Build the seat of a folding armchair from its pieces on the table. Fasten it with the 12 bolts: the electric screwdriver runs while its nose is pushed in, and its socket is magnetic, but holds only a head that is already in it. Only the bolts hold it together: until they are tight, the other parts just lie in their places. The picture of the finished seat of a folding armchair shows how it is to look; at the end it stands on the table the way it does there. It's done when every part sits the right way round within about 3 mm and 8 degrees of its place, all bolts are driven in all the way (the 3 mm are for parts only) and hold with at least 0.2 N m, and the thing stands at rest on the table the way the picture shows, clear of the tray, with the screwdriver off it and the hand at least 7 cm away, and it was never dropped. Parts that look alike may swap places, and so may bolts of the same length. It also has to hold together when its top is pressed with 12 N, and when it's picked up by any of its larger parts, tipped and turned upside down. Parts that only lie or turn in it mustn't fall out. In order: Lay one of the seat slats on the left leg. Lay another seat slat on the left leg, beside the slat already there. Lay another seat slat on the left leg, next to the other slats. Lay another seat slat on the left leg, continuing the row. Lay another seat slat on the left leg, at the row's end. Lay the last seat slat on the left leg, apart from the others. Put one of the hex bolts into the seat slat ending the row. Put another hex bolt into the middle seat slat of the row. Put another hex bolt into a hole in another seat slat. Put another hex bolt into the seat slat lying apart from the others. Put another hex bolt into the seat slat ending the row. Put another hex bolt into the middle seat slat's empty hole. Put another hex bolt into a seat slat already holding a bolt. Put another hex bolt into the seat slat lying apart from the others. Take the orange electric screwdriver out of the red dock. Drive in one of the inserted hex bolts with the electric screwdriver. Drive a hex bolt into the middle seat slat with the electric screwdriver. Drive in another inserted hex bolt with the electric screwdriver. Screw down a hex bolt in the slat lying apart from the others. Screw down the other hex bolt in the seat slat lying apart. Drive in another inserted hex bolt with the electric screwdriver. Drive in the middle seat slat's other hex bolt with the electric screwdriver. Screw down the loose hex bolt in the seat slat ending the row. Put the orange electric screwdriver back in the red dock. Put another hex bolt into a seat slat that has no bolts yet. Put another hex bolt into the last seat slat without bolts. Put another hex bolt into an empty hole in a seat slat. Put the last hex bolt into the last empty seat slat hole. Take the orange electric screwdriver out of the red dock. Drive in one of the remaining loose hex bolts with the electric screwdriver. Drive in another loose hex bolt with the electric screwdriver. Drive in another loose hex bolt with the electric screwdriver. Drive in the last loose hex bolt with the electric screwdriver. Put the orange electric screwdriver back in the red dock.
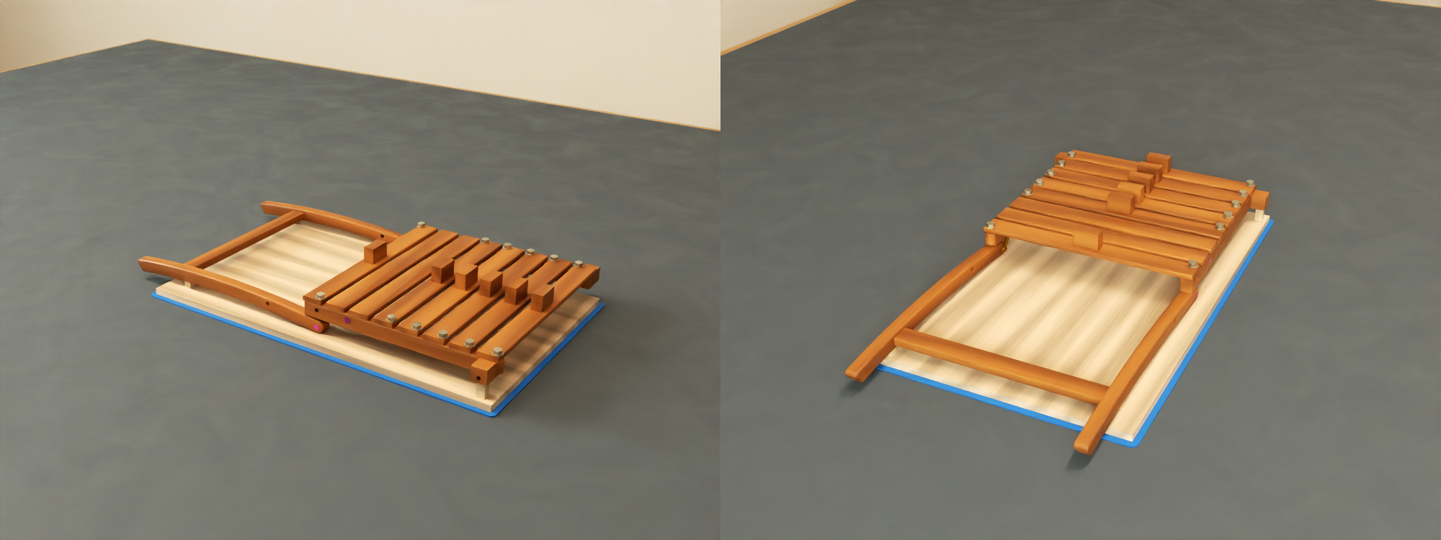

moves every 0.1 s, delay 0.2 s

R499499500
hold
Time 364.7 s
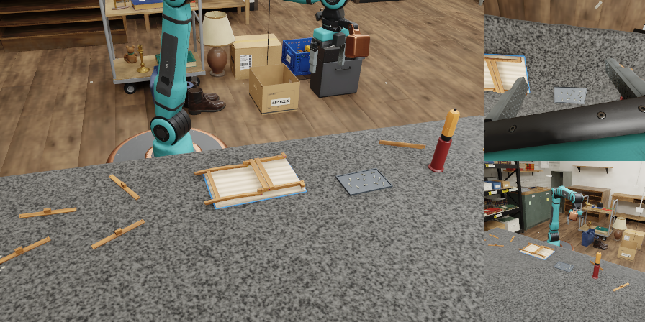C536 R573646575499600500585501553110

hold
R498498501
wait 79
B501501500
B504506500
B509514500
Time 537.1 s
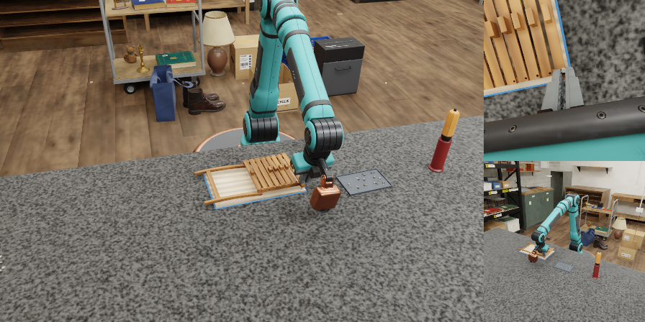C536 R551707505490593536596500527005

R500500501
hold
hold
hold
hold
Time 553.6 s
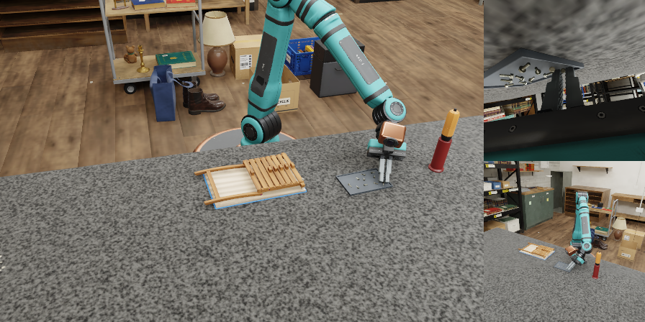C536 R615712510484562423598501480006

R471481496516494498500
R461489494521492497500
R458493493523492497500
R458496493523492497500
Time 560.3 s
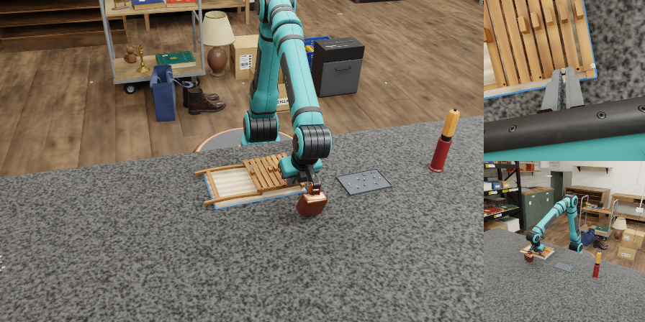C536 R541706503487589543596500527006

R501500503
hold
R498499502
R499499500
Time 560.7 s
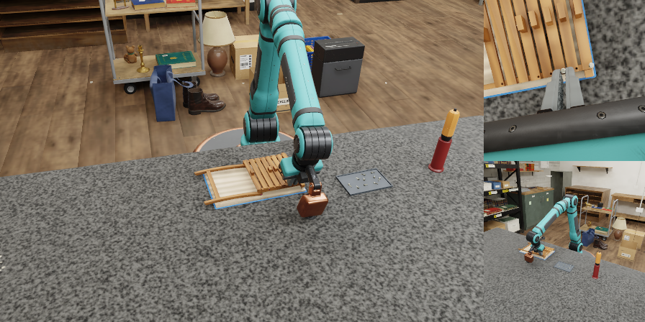C536 R542707503487589543596500527006

R501500499
hold
R502500502
hold
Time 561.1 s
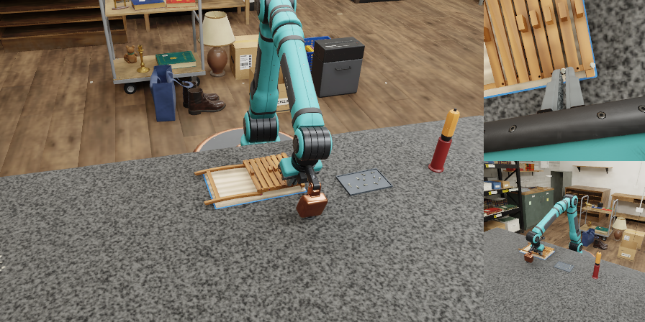C536 R542707503487589543596500527006

R500499502
hold
hold
hold
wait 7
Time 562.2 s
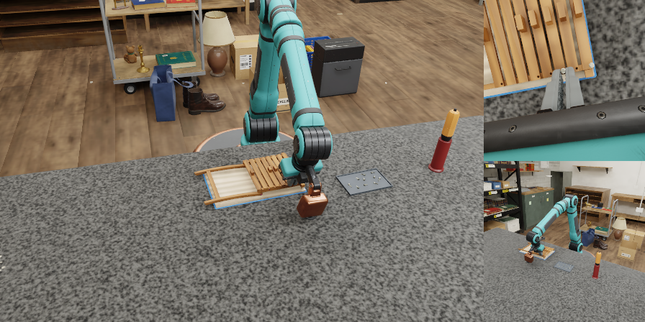C536 R542707503488589543596500527006

R500500501
hold
R501500501
R501499501
R500499502
hold
R499499502
R499500501
R500500500
hold
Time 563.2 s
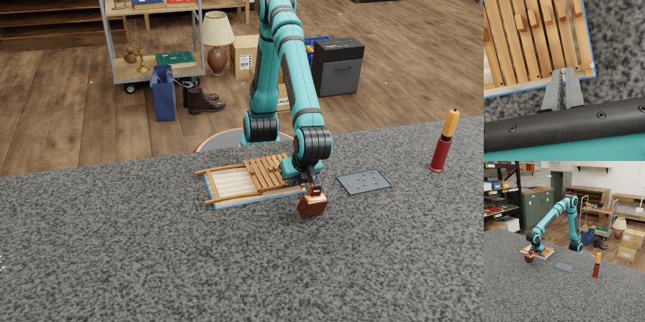C536 R542707503488589543596500527006

R500499501
R500499502
hold
hold
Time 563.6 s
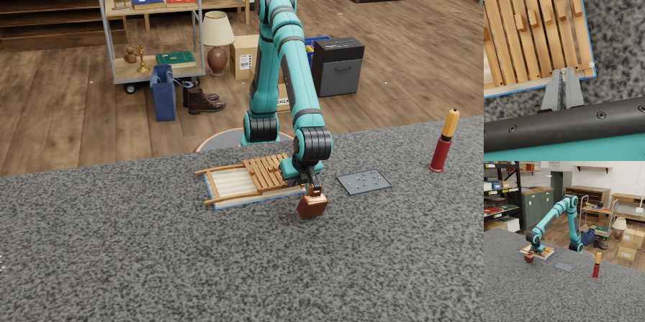C536 R542707503488589543596500527006

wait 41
R500499501
R500498501500500500515
R500498501500500500505
hold
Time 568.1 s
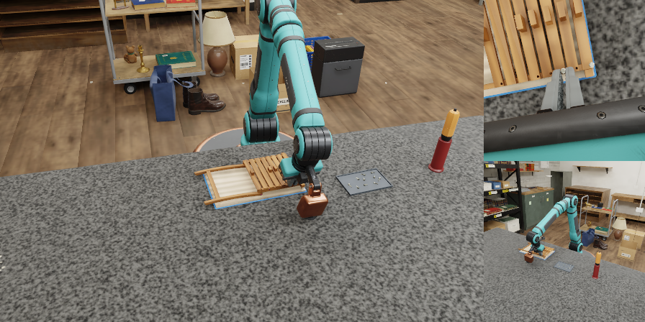C536 R542707503488589543596500527006

hold
hold
R500497500
R501494499
R505485497498500499500
